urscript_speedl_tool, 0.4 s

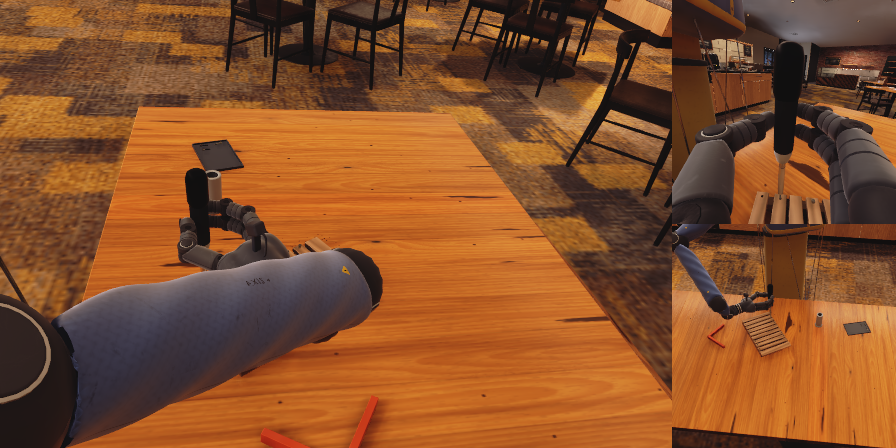R -164 521 697, -71 0 70, 70 0 71, 23, tips 0 -22 176, 15 24 178, -15 24 178. Base. Camera 708, 6 58 81, 100 -10 0

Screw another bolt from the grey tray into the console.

speedl(in_tool([-0.001, -0.014, 0.003, 0.00, 0.00, 0.00]), a=5)
rq_move(242)
set_thumb([0.000, 0.000, 0.000])
set_index([0.000, 0.000, 0.000])
set_middle([0.000, 0.000, 0.000])
set_base([0.000, 0.000, 0.000])
